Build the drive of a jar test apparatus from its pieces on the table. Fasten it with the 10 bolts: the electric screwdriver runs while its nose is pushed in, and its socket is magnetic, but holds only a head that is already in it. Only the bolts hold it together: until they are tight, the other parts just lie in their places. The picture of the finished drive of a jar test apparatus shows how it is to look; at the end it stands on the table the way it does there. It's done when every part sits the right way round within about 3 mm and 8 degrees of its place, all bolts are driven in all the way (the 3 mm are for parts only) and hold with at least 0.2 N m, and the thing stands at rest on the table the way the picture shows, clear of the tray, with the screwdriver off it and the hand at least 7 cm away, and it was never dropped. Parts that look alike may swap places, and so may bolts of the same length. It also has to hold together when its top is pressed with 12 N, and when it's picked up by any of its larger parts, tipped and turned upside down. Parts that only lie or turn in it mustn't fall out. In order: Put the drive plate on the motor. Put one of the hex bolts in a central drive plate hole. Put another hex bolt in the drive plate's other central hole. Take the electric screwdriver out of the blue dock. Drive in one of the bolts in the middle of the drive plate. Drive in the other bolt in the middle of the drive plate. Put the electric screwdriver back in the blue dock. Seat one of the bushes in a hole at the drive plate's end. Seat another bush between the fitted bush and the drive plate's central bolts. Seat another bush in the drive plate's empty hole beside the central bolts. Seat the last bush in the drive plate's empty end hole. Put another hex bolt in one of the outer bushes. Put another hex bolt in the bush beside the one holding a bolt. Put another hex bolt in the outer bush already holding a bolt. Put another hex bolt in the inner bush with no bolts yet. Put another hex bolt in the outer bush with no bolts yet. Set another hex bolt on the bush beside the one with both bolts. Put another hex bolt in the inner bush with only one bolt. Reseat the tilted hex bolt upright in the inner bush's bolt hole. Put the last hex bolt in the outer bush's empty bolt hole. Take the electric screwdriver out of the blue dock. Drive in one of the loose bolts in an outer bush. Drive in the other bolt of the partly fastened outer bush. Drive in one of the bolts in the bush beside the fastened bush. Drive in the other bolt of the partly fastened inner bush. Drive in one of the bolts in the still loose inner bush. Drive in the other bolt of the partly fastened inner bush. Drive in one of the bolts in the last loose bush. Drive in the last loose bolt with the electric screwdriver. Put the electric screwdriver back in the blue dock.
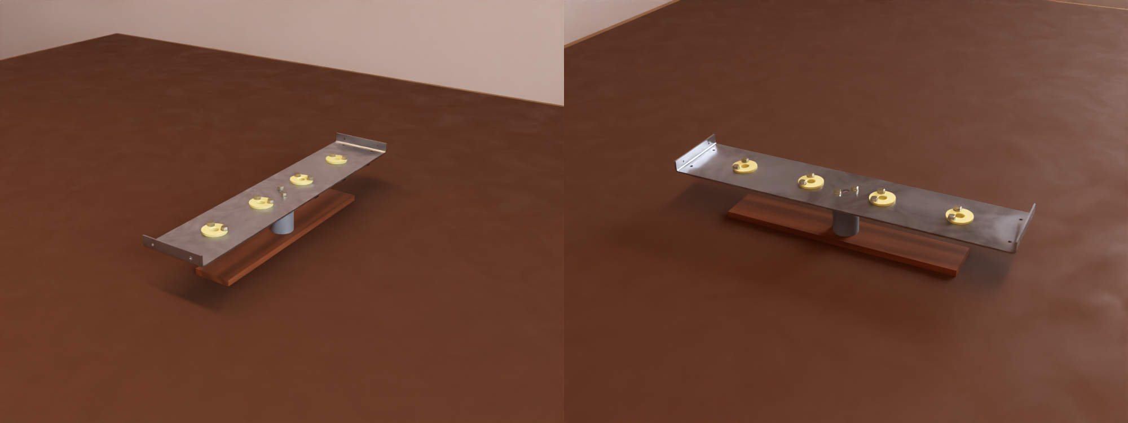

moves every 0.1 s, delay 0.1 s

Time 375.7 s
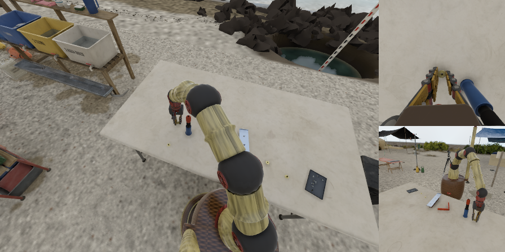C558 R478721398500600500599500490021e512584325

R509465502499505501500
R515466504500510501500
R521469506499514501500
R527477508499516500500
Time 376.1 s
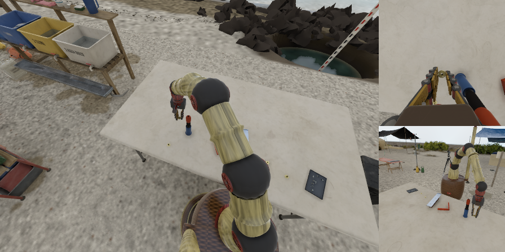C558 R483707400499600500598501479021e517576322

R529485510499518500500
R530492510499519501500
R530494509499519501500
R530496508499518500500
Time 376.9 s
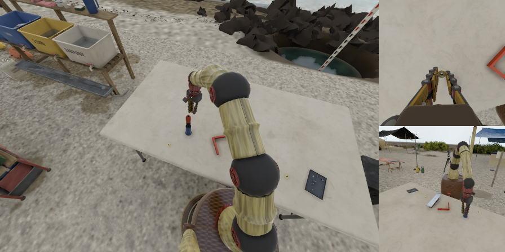C558 R506702409496600497572501431021e530573325

R529497508499518501500
R530497507499519500500
R530497505499519500500
R530497502499518500500
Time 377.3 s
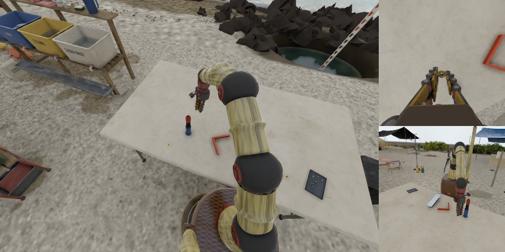C558 R519701413495600496551499414021e536574327

R530497499499518500500
R530495496499519500500
R530495494499519500500
R530495492498518500500
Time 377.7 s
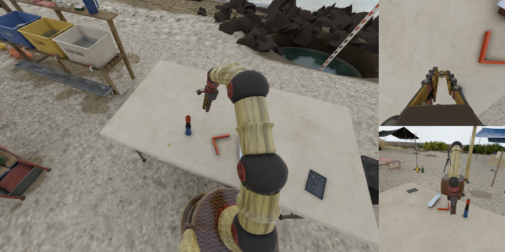C558 R531700413493600496525498403021e543573327

R531496490498518500500
R531496487498519500500
R531496483498519500500
R531495481498518500500
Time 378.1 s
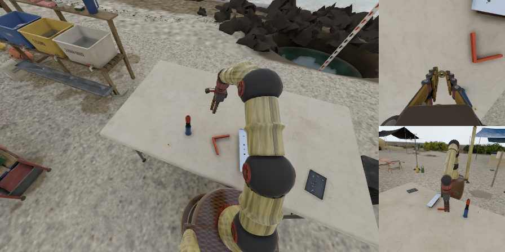C558 R544699409491600495498495400021e550570325

R531497479497518500500
R531497477497518500500
R532498476497518499500
R531497475497518499500
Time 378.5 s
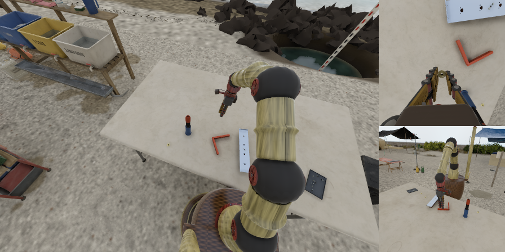C558 R558699401490599494471492405021e557566321

R531497474497519500500
R531497473497519500500
R531496473497518499500
R531496474497518499500
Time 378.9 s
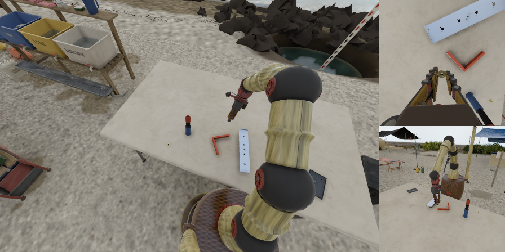C558 R571698391488599493446488417021e564562316

R530496475497518499500
R531499475497518499500
R532502475497518499500
R529508477497517500500
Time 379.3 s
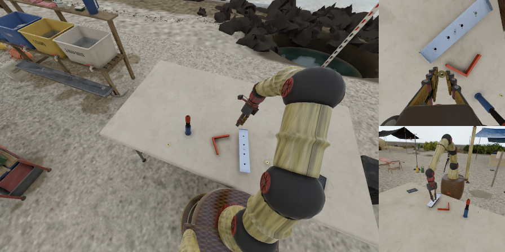C558 R584698381487599493425486435021e570558311

R524513480497514499500
R518518485498510499500
R512519489499507499500
R507519492499505499500e509510512
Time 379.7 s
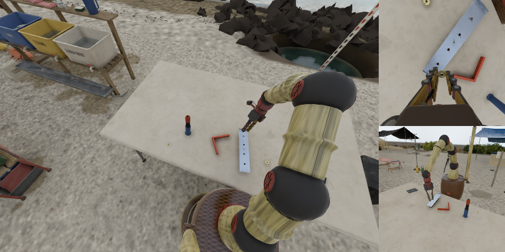C558 R594705374486599492414484451021e576560310

R503518495500503499500
R501516497
R500515497500501500500
R501511498
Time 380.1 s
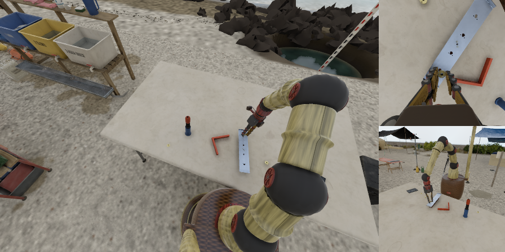C558 R595715371486599492412484454021e579565313

R501509499
R500505499
hold
hold
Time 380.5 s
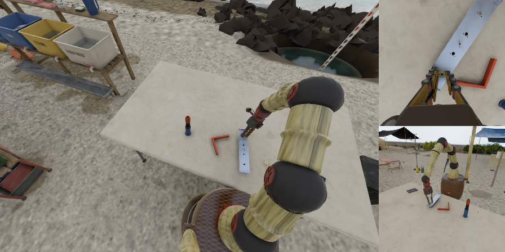C558 R596718372486599492412484455021e580568315

hold
R500499499
R500499499
hold
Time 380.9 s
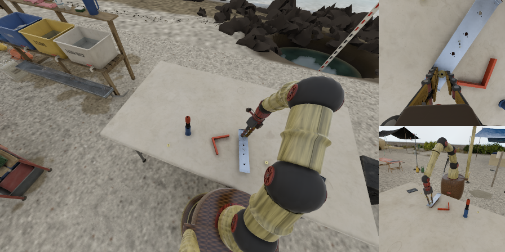C558 R596718372486599492412484455021e580568315

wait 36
R500500498
R500502498501500500500
R500503498
R500502499
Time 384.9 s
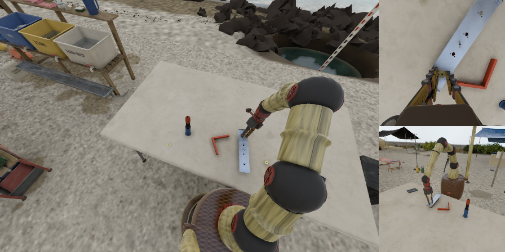C558 R596719371486599492412484455021e581568315

R501501500
R501500501
R501500501501500500500
R501500500501500499500
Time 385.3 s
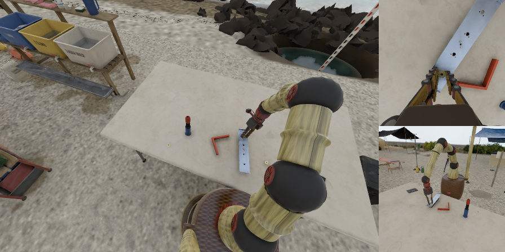C558 R596720372486599492412484455021e581569316

R500499499502500496500
R499499499504500493500
R498500498505500491500
R498500498504499491500
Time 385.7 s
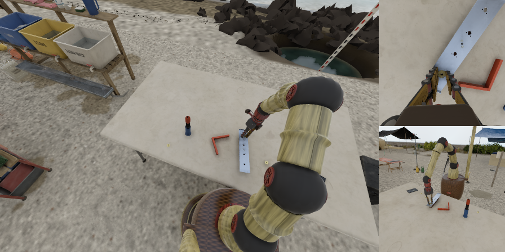C558 R596720372491600496412490454021e579567314

R498500498503499494500
R498499498501500498500
hold
hold
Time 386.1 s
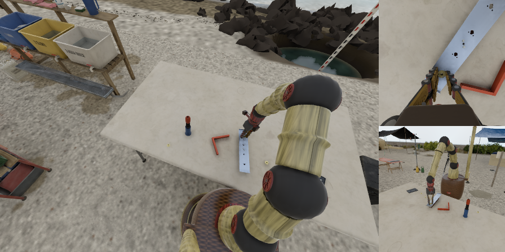C558 R596721371500600501411500454021e576565313

hold
R500499499
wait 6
R500499499500500500515
R500499499500500500508
hold
hold
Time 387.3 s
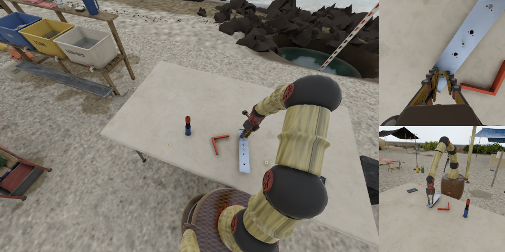C558 R596721371500600500411500454021e576565313

hold
hold
hold
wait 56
R501496498500500500507
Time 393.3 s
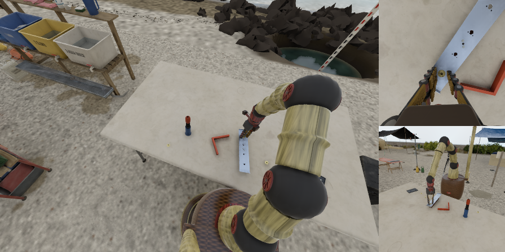C558 R596721371500600500411500454029e576565313

R502489496
R507485490500498500500
R514487479500495500500
R521493469500493500500
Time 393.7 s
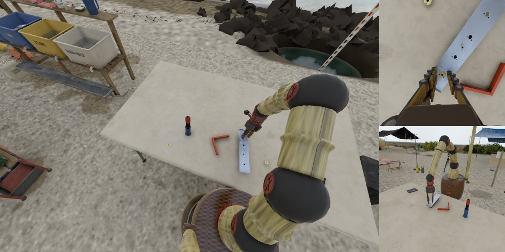C558 R598717368500600500412500452029e576563310

R526499463500492500500
R529503461500491500500
R531505460500491500500
R531505460500491500500
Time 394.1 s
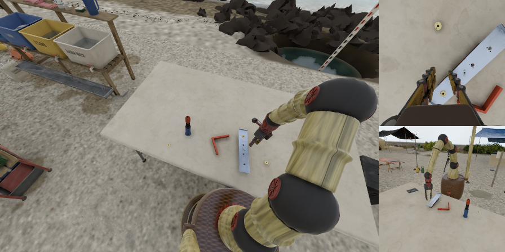C558 R609717354499600501419500442036e582559303

R529506461499491500500
R526507463499492500500
R523508465499492499500
R520508469500493499500
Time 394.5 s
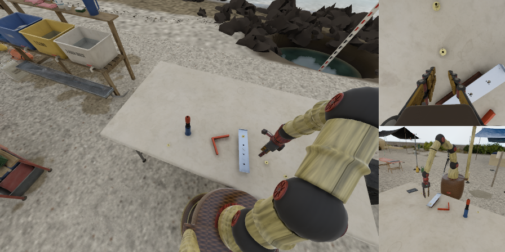C558 R621721338498600501427499432036e590559296

R517509473500494499500
R513510481500496499500
R507511489499497499500
R502508496
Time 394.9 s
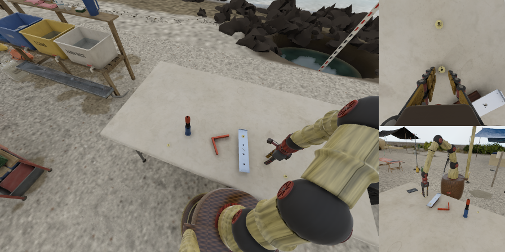C558 R628726329499600501432500426036e597561293

hold
R499499499
hold
hold
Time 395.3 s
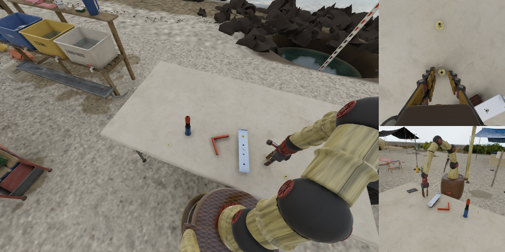C558 R629728328500600500433500426036e598563293

hold
R499498500
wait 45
R499499499
R500502499
R500505499
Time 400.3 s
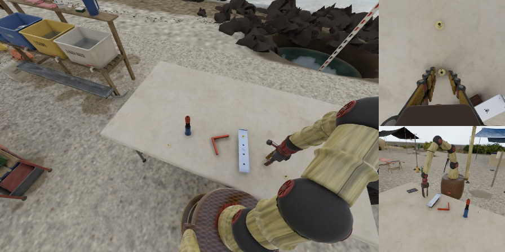C558 R629728328500600500433500426036e598563294

R500506498
R499505498
hold
hold
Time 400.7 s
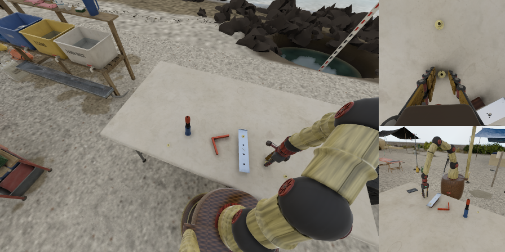C558 R629730327499600500433500426036e599565295

R499499500501500500482
hold
hold
hold
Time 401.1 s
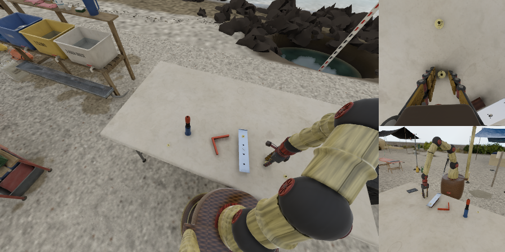C558 R629731328499600501433500426035e600565295

hold
R499498499
hold
R499498499
hold
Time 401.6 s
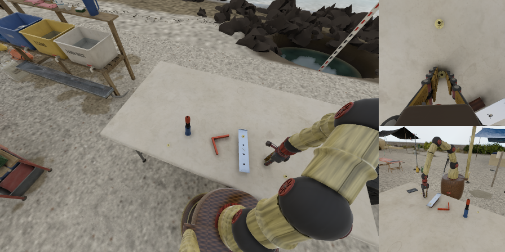C558 R629731327499600501433500426021e600565295

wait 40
R499497499
R499491499500499500500
R499483500
R496475502499497500500
R492471506499494500500
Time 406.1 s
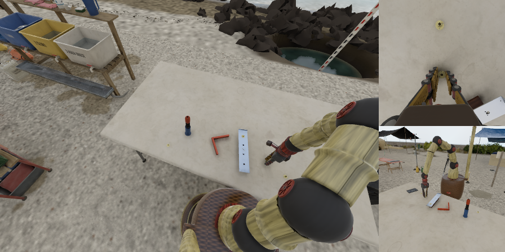C558 R629728327499600501434500425021e598563293

R485473511498489500500
R480477515497484500500
R478483517497482500500
R478488518497482500500
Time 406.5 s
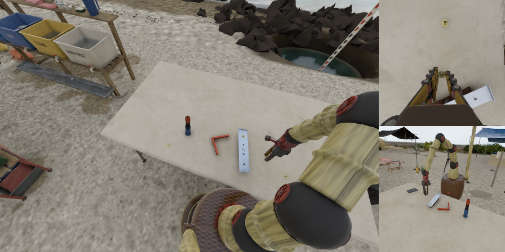C558 R623717332500600498446498416021e591556292

R478492518497482500500
R478493518497482501500
R478494517498482501500
R478495516498482501500
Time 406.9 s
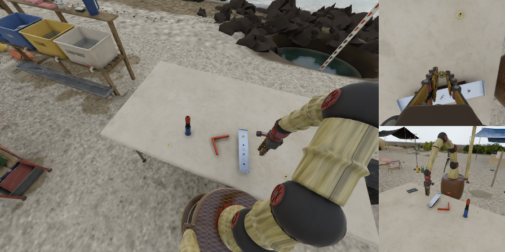C558 R614713340502600493471494405021e584555296

R478496516497482501500
R478496516497482501500
R478497517497482502500
R478498516497483502500
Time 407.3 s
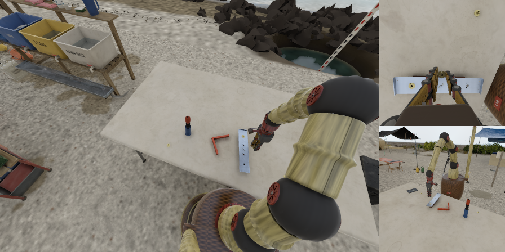C558 R604712347503599490497490401021e578555300

R479500515497484502500
R480504513498484502500
R485509509498488501500
R491511506499493501500
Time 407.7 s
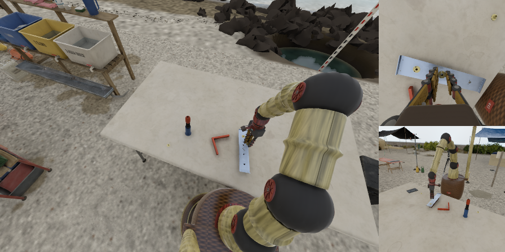C558 R595713353504599486522485404021e573558305

R496512502500497501500
R498510500
R500505499
R500501499500500500500
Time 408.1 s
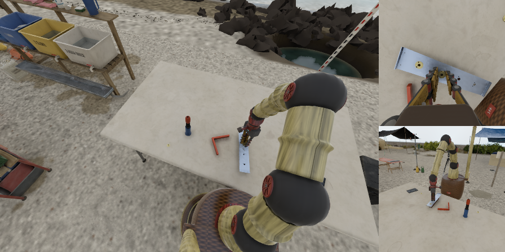C558 R593718355504599485529484406021e573561309

hold
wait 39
R500499499
R500500500
R500500500501499500500
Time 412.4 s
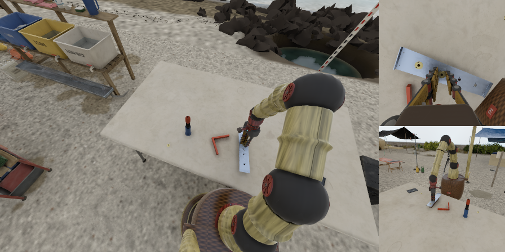C558 R593719355504599485529484406021e573562310

R500500500
R499500499
R499500500
hold
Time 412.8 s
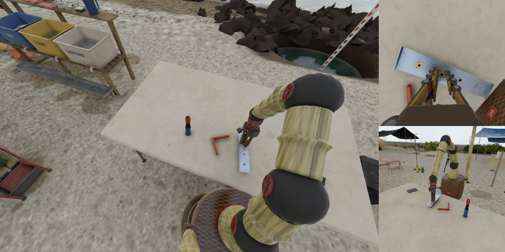C558 R592720355504599485529485406021e573562310

R500498501
R500499500503500501500
R500499498507500502500
R500499496509500503500
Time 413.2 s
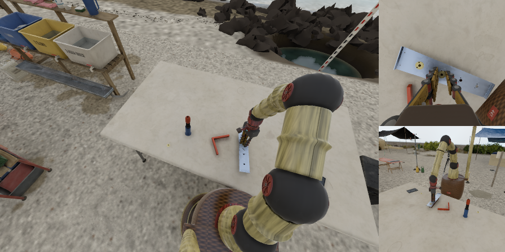C558 R592720356504599486530486405021e573562310

R500498496510500503500
R501499497507500503500
hold
R500500499
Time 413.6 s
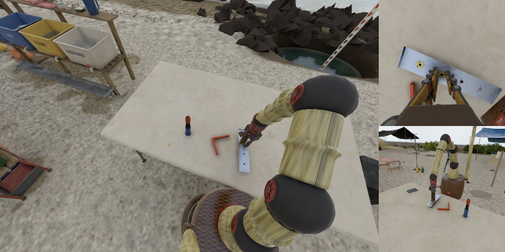C558 R592720355500600500530500405021e575559305

R500500499500500500500
hold
hold
hold
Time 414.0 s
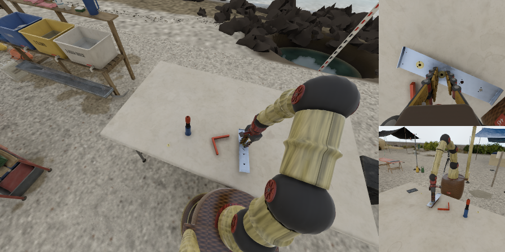C558 R593720355499600500530500405021e575559305

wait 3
R500499498
R500500498
R500500498500500499515
R500500498500500499508
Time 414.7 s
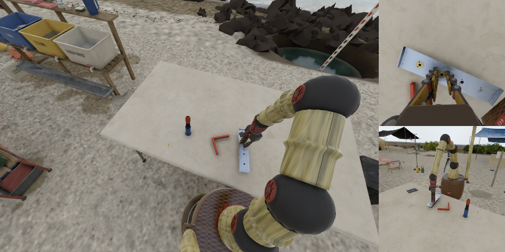C558 R593721355499600500530500405021e575559305

hold
hold
hold
hold
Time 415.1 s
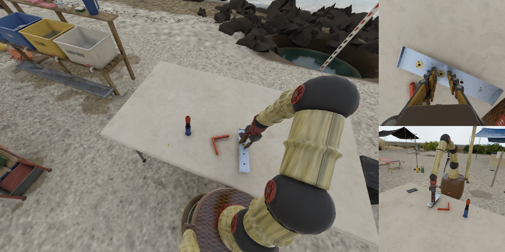C558 R593721355500600500530500405029e575559305

hold
hold
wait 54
R500497499500500500497
R501489499
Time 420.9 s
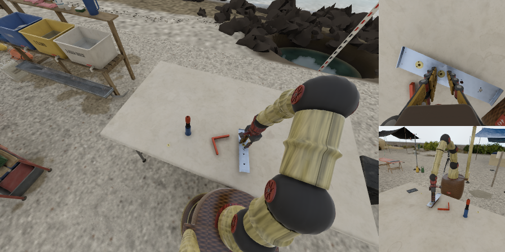C558 R593721355500600500530500405029e575560305

R504482496500502500500
R513481488500506499507
R523485480499511498500
R531493473498515498500
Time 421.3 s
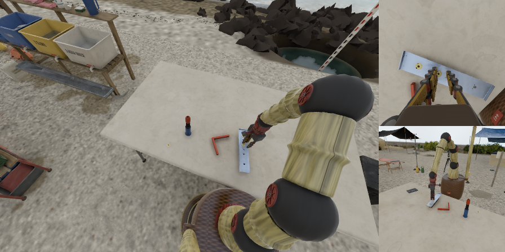C558 R597715351501600500524500403026e575556301

R535499470498517497500
R538504467498518496500
R540505465498518496500
R540506464498518496500
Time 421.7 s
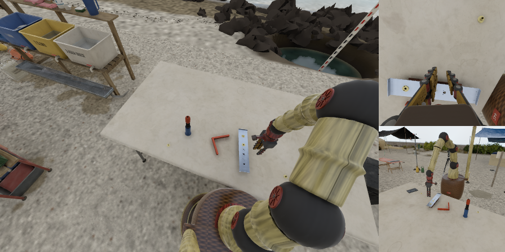C558 R612715339504600497499497400026e581554296

R540505464498519495500
R539504465499519494500
R539502467499518494500
R538503467499518495500
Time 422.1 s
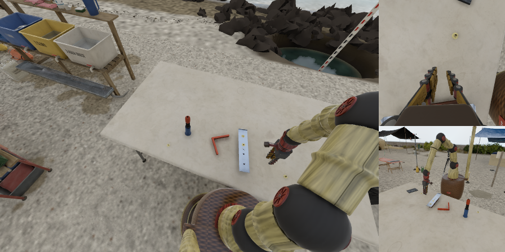C558 R629718325508599494472497404026e590556290

R538503468499517495500
R535505471499516495500
R529507474499514495500
R523510479499511495500
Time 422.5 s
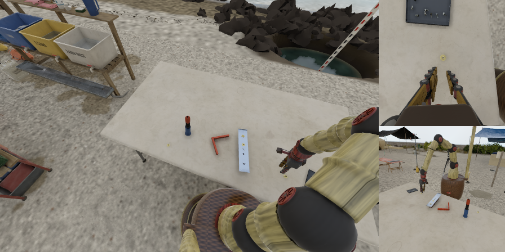C558 R645720313512599491449498414026e598559285

R517513484500508496500
R510514492
R503513497500502499500
hold
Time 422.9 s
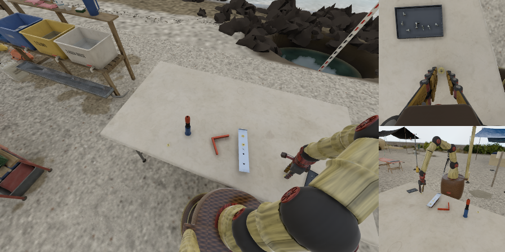C558 R652726307514598489441500419026e603564284

hold
R499498499
hold
hold
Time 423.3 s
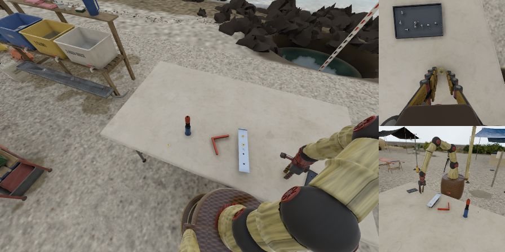C558 R652727307515598489440500420026e604565284

hold
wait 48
R499502500
R498506501500500499500
R498509501
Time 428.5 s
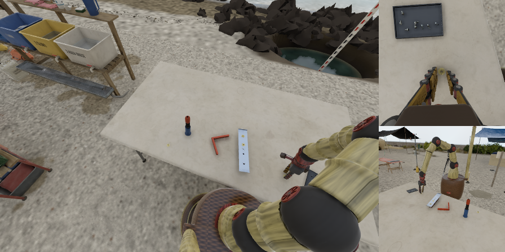C558 R652728307515598489440500420026e604566284

R499507500
R499504499
R499501499
hold
